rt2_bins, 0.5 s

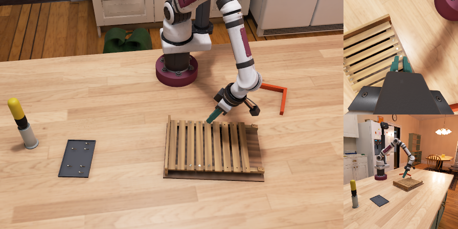R 325 71 74, -27 -32 -91, -77 64 0, 11. Camera 1131 -171 995, -67 9 -74, 13 99 0

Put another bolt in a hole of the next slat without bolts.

0 128 88 137 133 125 136 219
